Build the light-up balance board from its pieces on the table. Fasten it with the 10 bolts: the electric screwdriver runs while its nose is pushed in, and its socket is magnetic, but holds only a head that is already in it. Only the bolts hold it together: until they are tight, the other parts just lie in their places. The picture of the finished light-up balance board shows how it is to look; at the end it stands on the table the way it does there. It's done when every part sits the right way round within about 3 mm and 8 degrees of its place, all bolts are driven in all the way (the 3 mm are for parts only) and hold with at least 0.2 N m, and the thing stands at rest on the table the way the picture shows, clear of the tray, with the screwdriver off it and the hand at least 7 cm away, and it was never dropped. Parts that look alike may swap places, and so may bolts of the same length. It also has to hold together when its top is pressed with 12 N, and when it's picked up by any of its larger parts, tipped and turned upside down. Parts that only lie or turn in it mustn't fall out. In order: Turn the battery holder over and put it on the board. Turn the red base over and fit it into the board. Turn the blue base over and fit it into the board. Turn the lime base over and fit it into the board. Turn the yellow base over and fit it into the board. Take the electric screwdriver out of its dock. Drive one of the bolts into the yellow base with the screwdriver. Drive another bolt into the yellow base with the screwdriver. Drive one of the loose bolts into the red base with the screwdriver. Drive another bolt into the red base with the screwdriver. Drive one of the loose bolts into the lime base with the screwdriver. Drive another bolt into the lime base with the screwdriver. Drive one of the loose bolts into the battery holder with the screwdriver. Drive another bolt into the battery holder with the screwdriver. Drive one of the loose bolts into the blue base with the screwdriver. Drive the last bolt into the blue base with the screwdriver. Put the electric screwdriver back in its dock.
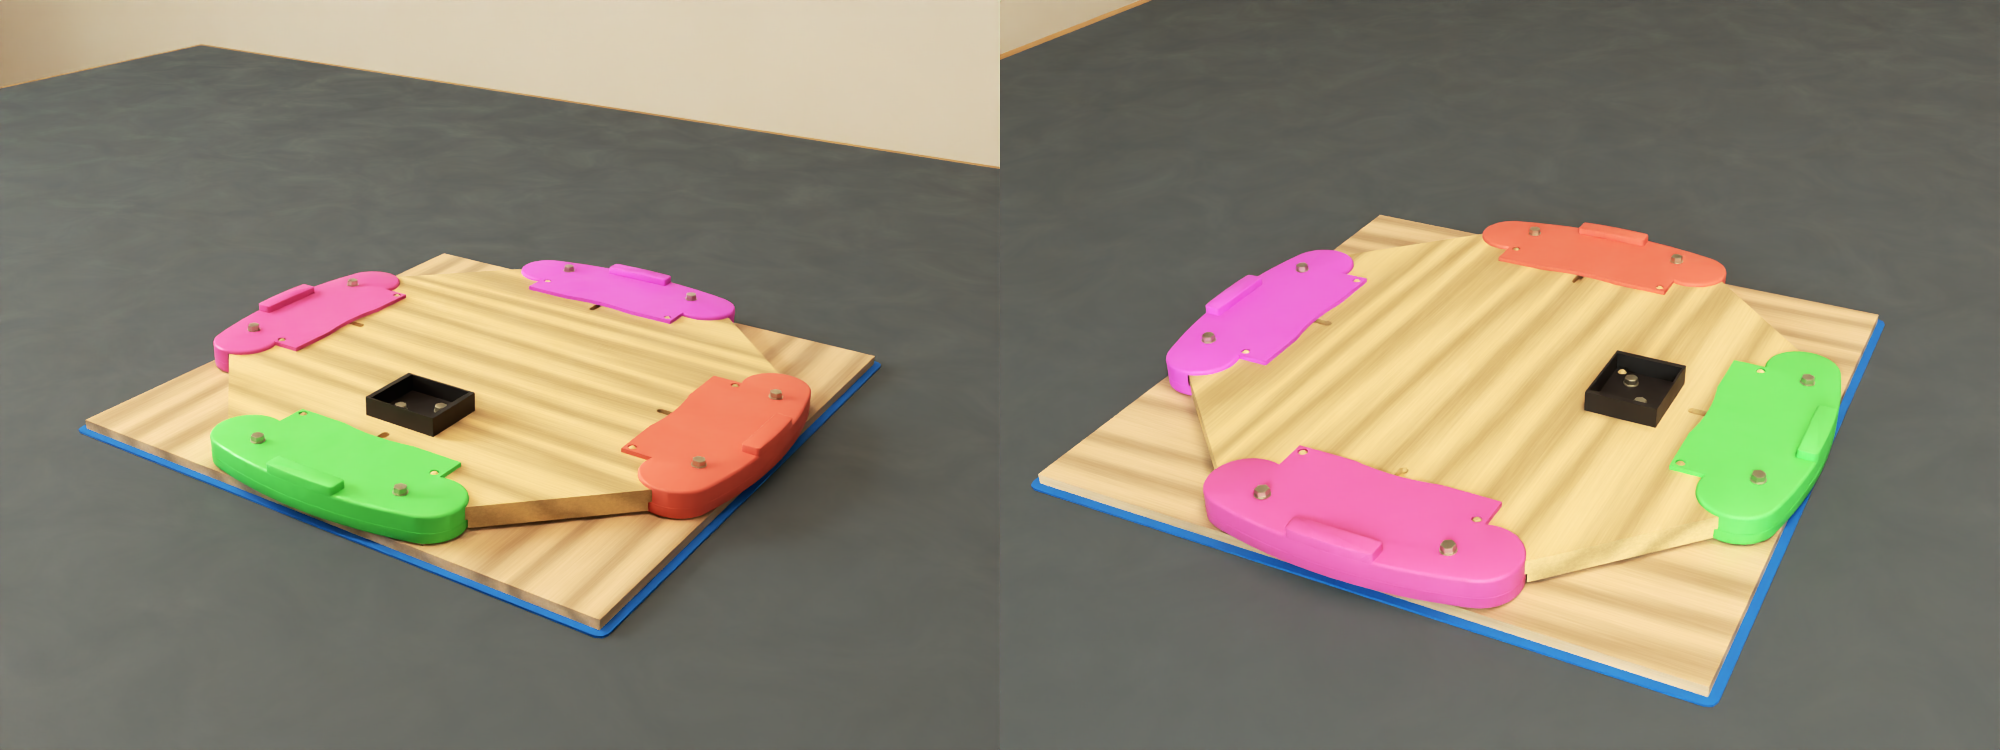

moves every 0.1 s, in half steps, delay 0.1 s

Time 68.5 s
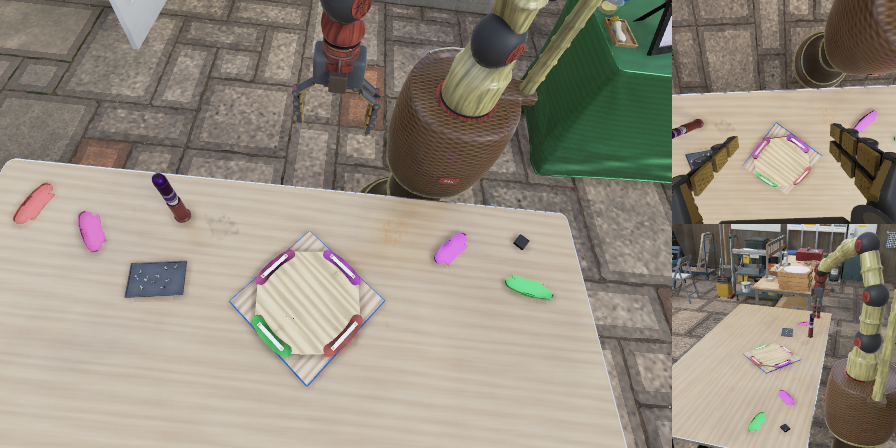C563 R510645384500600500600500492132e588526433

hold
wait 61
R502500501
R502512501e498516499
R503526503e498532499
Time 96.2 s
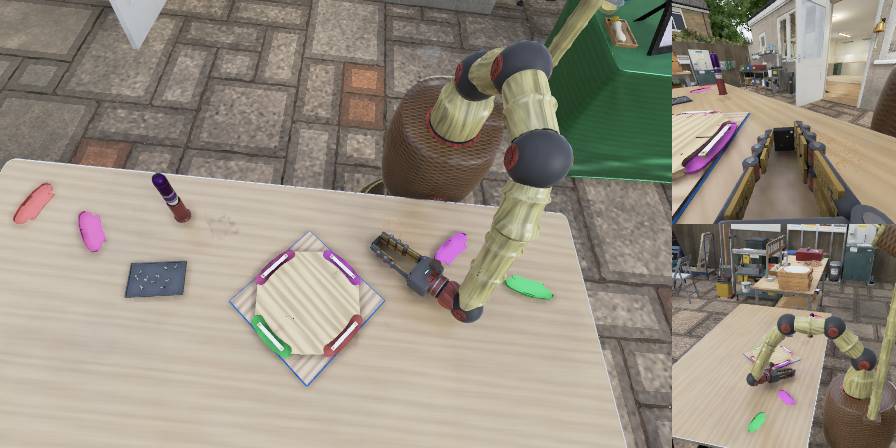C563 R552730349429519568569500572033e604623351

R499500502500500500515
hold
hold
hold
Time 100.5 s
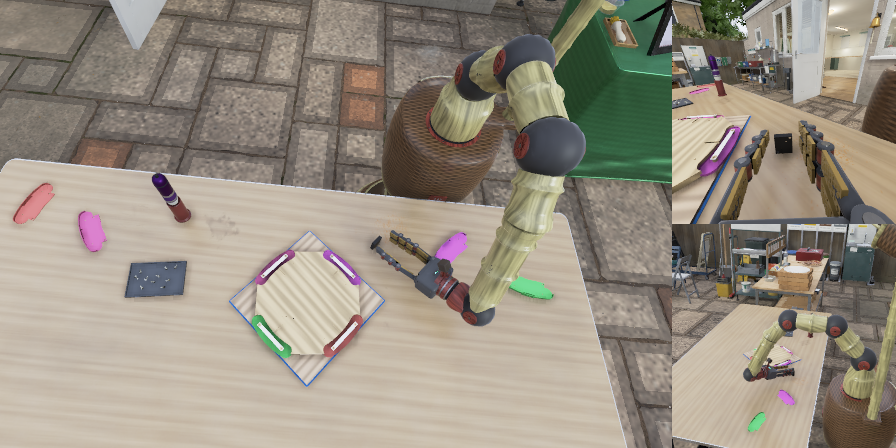C563 R555722346433525570572502569048e606617353

R492476508476522487500
R493480506474524488500
R494484508472524488500
R495486505473524490500
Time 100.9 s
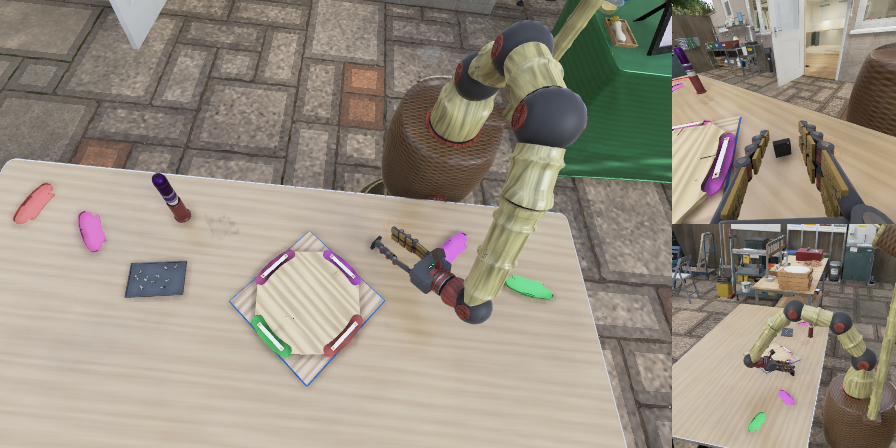C563 R554718347447542574583506556048e600606358

R496484507473524490500
R496486507473524490500
R494486508473524490500
R494488508473524492500
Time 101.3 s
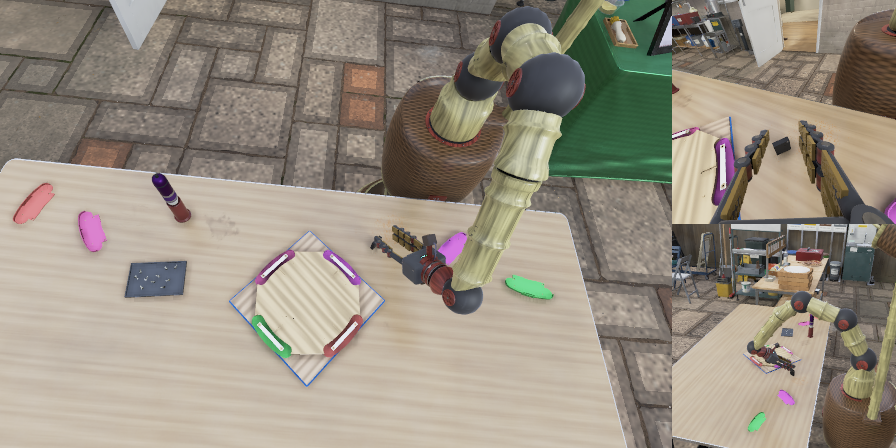C563 R553716349463560571591510539048e595596366

R496488507474524494500
R496490507474524494500
R495490505474524494500
R495490505474524496500
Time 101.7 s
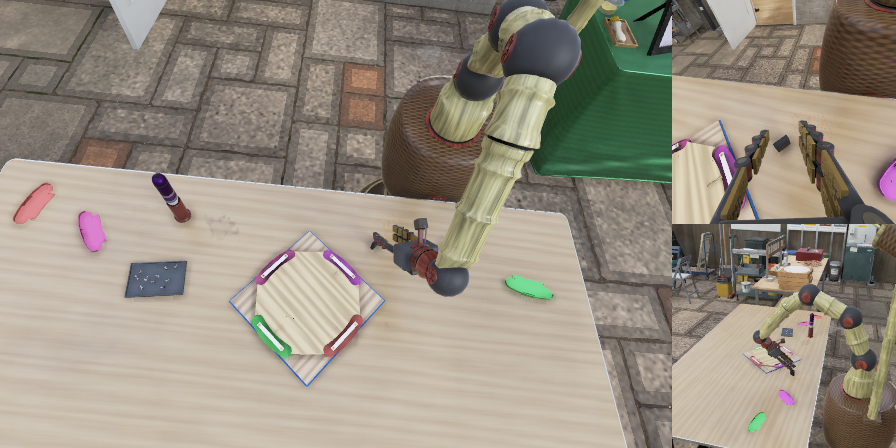C563 R552714350480576562598512518048e589586377

R497490505472524497500
R498492507472524497500
R496492507473524499500
R496492507473526499500
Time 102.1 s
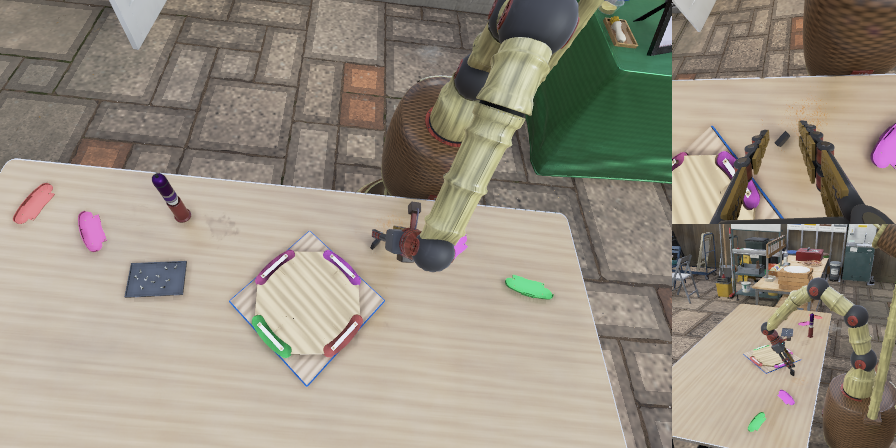C563 R551713351490586551599512500048e587581384

R497492505473526499500
R495494505473526500500
R497496505473526500500
R497494505473524500500
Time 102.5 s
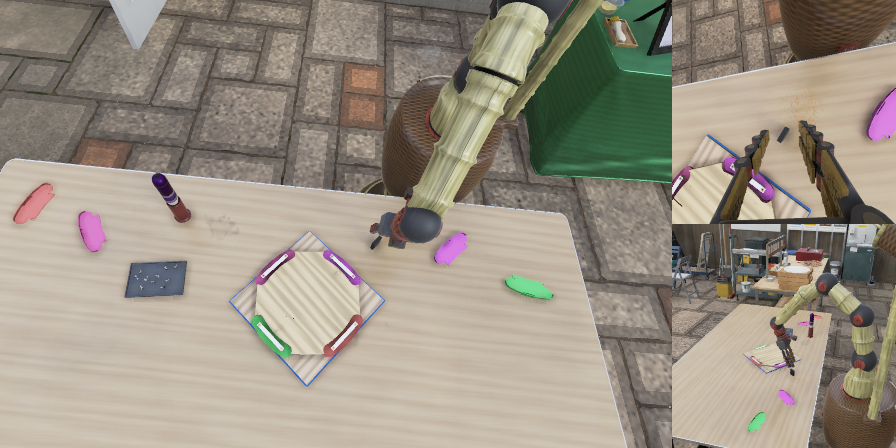C563 R550712352498594534597510479048e585575394

R495494505474526502500
R496496507474526502500
R494498508474526502500e508490548
R494498508476526502500
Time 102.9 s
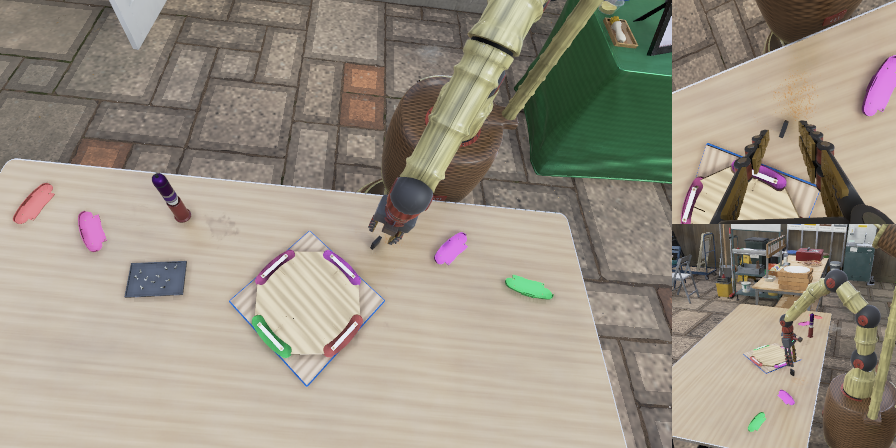C563 R549712353501599513590504457048e587569407

R496496507481528499500
R495494503488528495500
R495498505499528488500
R496498507504528484500
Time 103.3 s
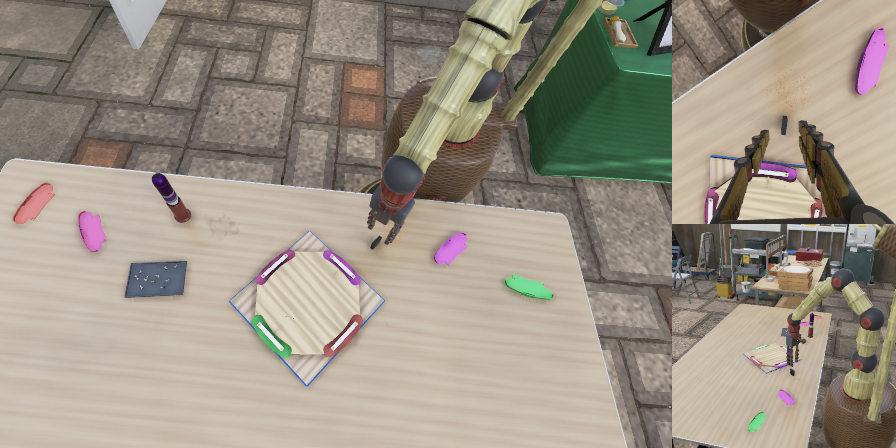C563 R548712354505600503581498442048e587568412

R496496507508528482500
R496496509509528479500
R496496509509528479500
R498498509509528477500
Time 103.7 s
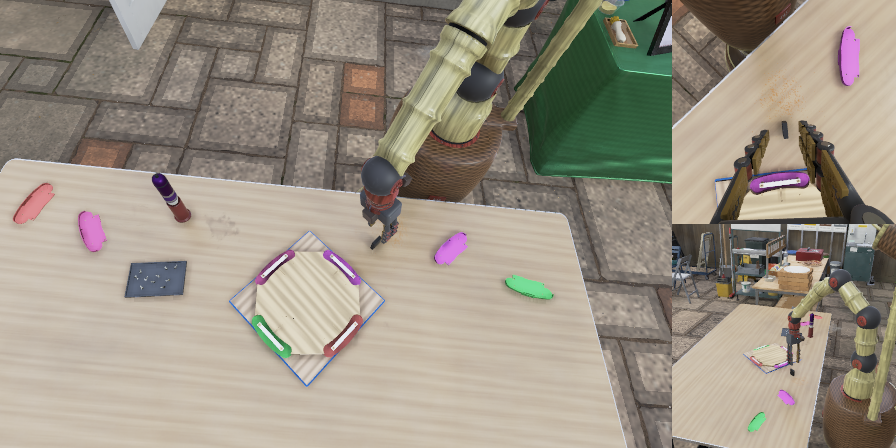C563 R547712355522597506564491424048e579571408

R498496509509528477500
R498498507507528478500
R498498507507528478500
R498500509507528478500
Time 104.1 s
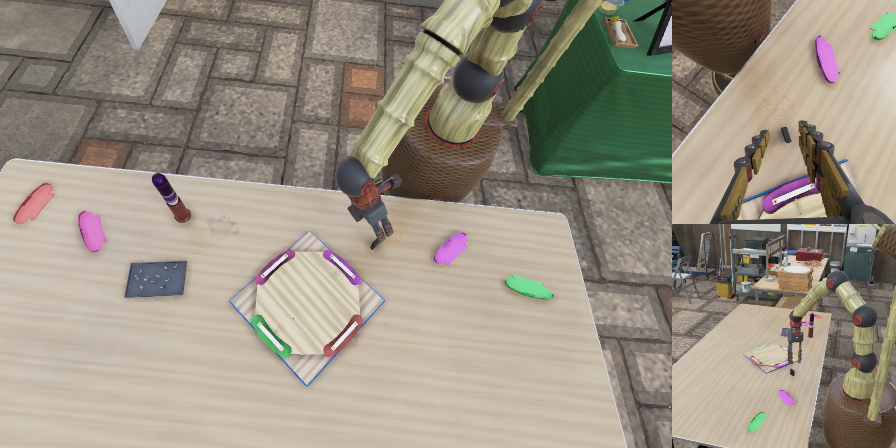C563 R546712356539592505545486412048e571575406

R500500508507528478500
R500500506506528476500
R498500507504526476500
R495500505504526476500
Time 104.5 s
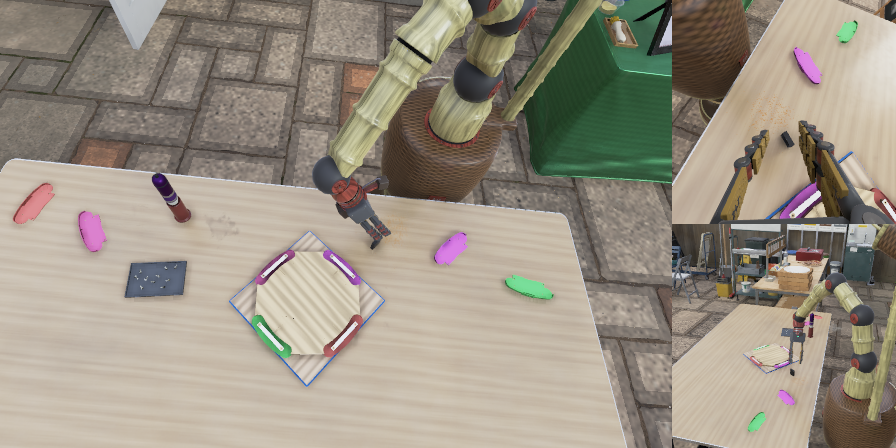C563 R545712357553584501526484405048e564578405

R498500507504528476500
R498502507502528477500
R498502509502526477500
R498504507502526477500
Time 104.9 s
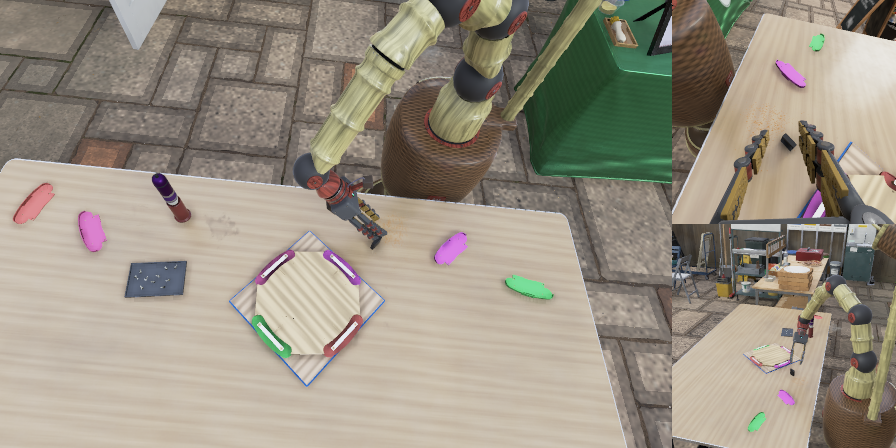C563 R544713358566574491504484401048e556583406

R498504507500528475500
R498504507500528475500
R498504507500528475500
R497504505500528475500
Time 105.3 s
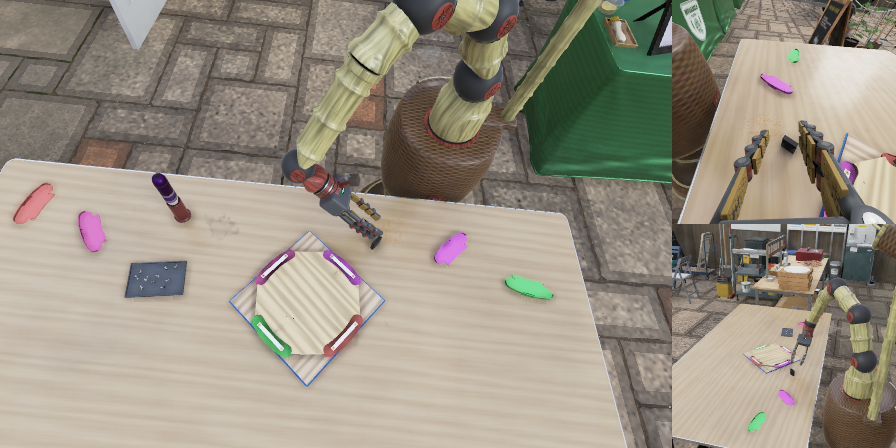C563 R543714359576561477482486403048e548589408

R497506505498528476500
R495506505496528476500
R496508507496528474500
R496508507496528474500
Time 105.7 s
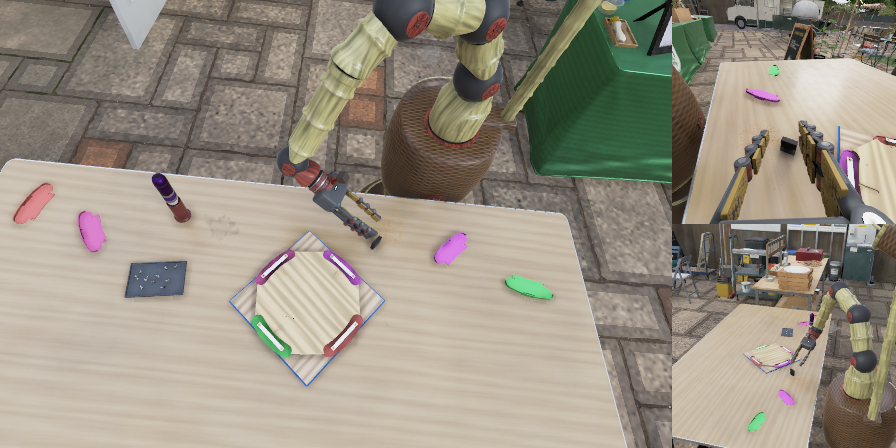C563 R541716360579547460460490409048e540596412

R496510507494526475500
R494510508494526477500
R496512507494526477500
R497514505495524481500
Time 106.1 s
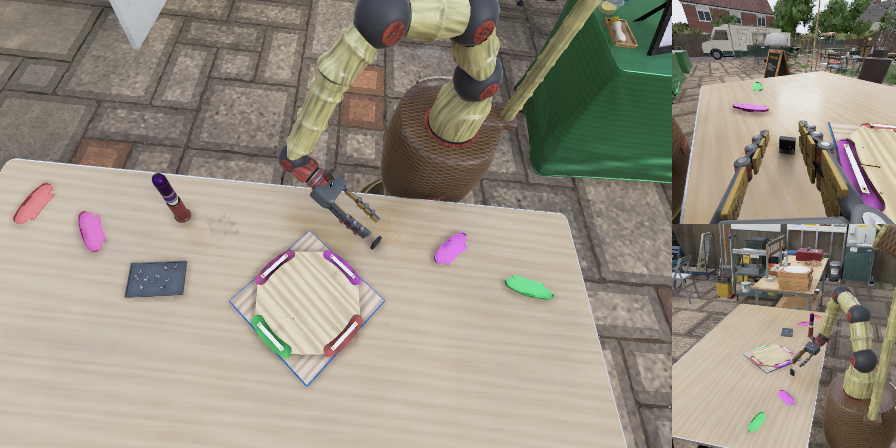C563 R540719361576528442440497420048e531606418

R500520502494520485500
R502526500495516489500
R504530499498510492500
R504526499499504496500
